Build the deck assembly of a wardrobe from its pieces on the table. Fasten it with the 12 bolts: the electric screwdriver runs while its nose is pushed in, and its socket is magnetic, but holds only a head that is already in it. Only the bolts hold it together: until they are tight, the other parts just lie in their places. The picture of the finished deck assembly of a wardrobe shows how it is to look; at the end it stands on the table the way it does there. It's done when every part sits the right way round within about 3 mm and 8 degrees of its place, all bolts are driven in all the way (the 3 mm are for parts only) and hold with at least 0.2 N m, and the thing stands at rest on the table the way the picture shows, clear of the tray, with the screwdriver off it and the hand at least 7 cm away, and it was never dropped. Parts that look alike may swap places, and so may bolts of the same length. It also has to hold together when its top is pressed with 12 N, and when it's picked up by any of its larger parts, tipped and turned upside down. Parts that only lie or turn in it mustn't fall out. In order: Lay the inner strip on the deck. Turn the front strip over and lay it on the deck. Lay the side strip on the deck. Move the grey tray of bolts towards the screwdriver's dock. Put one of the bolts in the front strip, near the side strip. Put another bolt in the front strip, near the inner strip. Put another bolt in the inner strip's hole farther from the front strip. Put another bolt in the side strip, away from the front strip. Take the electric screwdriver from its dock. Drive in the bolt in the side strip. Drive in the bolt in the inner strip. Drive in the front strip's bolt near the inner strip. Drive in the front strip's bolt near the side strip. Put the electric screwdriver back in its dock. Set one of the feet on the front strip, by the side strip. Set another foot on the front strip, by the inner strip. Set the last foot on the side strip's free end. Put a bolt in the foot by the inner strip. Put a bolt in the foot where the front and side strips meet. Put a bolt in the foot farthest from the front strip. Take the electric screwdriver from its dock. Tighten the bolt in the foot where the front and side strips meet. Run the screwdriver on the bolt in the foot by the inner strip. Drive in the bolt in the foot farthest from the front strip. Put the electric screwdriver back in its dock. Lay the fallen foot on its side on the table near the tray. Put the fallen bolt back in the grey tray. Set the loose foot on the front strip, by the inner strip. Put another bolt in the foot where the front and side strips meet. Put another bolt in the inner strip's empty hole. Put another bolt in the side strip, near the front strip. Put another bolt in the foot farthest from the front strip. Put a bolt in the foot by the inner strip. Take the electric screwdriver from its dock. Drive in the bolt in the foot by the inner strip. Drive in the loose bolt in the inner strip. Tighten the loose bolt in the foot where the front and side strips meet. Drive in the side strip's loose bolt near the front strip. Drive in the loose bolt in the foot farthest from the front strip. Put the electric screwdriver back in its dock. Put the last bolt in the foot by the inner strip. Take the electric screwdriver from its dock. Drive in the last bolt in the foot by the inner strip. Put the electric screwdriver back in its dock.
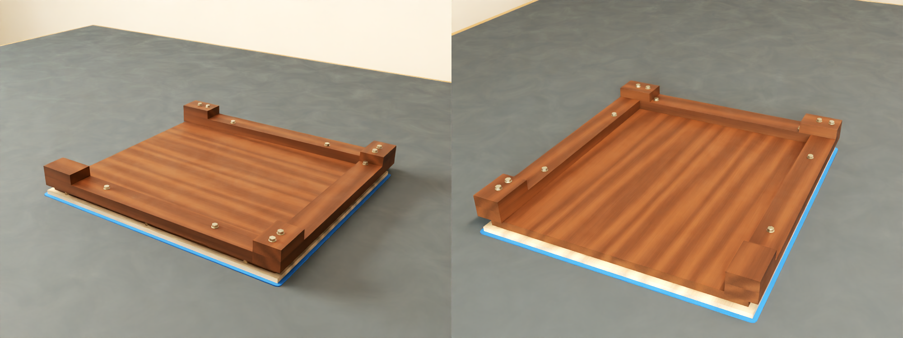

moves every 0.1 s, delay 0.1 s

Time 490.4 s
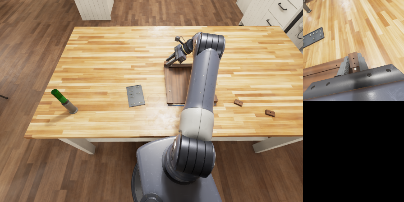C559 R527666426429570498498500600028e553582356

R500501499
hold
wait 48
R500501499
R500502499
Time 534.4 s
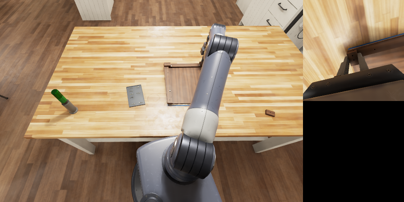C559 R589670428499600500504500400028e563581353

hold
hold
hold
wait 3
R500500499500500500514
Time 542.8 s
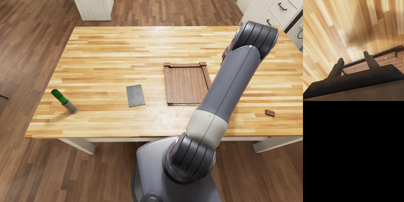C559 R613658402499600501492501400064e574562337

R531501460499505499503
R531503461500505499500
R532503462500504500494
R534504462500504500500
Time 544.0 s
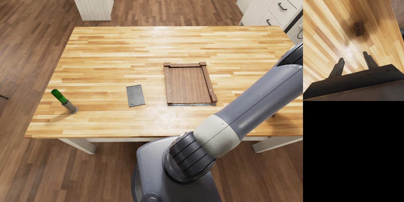C559 R657662353499600501470500405060e596560313

R525501472499504499495
R517500480
R510499487500502500500
R504499494
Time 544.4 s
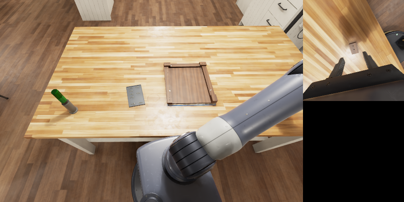C559 R668663341500600500465500406058e602562307

hold
hold
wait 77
R499500500500500500486
R500502500
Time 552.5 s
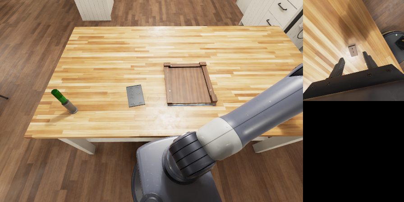C559 R669663339500600500464500407058e602563306

R500505500
R500510500
R500515501
R500518501
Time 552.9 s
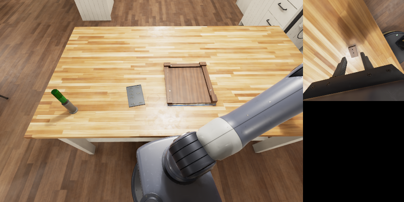C559 R669665339500600500464500407044e603565307

R498518500
R498516500
R498515500
R499512500
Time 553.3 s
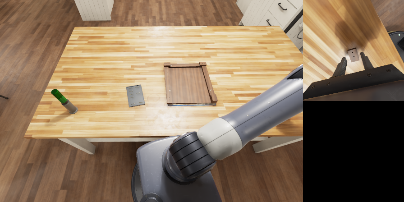C559 R669674340500600500464500407044e606570308

R499508500
R499503500
hold
R499499499500500499473
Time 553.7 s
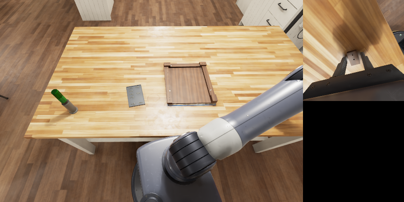C559 R669677340500600500464500407044e606571308

hold
hold
hold
hold
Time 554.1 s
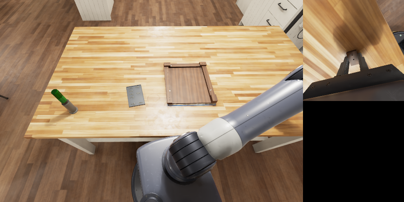C559 R669677339500600500464500407028e606570308

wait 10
R499496500
R498492500
R494486500500498500500
R488482501500496500500
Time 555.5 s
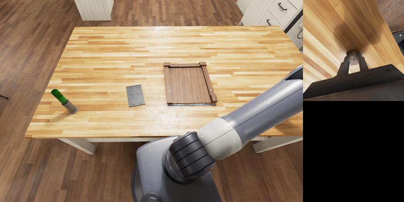C559 R669676339501600500464500407028e606569308

R477480503500491500500
R467482505500487501500
R459485506500483501500
R452488507500480500500
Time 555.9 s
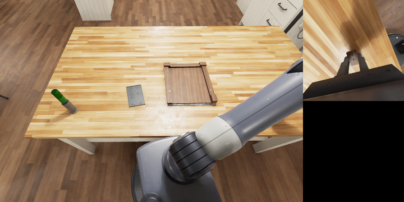C559 R660668341500600500476500403028e599560308

R448491507500479500500
R447493507500479500500
R447496508500479501500
R447498508500479501500
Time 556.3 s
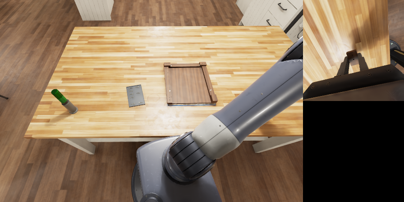C559 R635664344501600501511500401028e584545309

R448499506500480500500
R447499504500479500500
R448499505500479501500
R447500506500479501500
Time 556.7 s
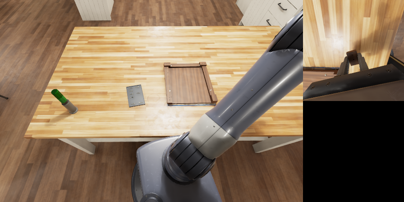C559 R615664346501600501538500407028e575540310

R448500506500479500500
R446500507500479500500
R447500507500479501500
R447500507500479501500
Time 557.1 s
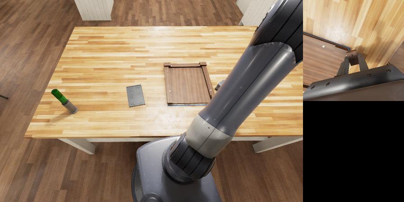C559 R592664349501600501565500424028e563535311

R448498507500479501500
R447497508500479501500
R447496509500479501500
R447496510500479500500
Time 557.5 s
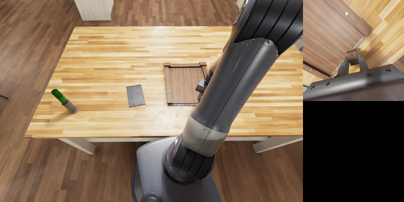C559 R566663352500600500588500452028e548531313

R446496510500479500500
R447497509500479501500
R452499507500481501500
R455501505500482501500
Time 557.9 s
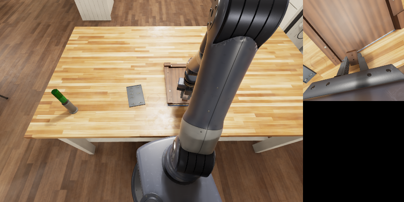C559 R543662356501600500598499483028e537530314

R465505502500486501500
R474508501501490501500
R486511501501495501500
R495512501500498501500
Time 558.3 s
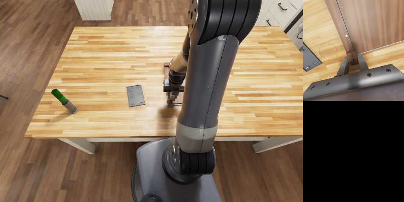C559 R529665357500600501600500502028e531532317

R499510501
R500507501
R501503500
hold
